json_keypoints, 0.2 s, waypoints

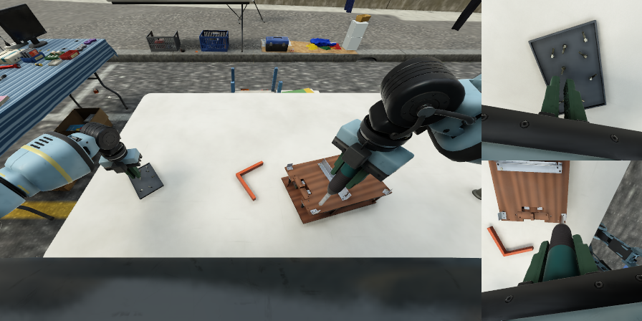R 376 -238 272, 0 -1 -100, -86 -51 0, 33. L 531 411 45, 0 -1 -100, 18 -98 1, 8. Base. Camera 158 0 606, 62 0 -78, 0 -100 0
{"right": {"points": [375.2, -237.5, 391.8, 398.3, -224.9, 271.8, 352.9, -251.5, 271.8]}, "left": {"points": [530.5, 411.9, 164.7, 533.2, 397.2, 44.8, 528.0, 425.2, 44.6]}, "base": [0.0, 0.0, 0.000]}

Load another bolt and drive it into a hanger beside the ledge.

{"right": {"points": [374.8, -237.5, 392.7, 384.4, -232.8, 272.7, 366.3, -243.4, 272.7]}, "left": {"points": [530.4, 411.9, 160.7, 533.3, 396.8, 40.8, 527.9, 425.6, 40.6]}, "base": [0.1, -0.2, 0.000]}
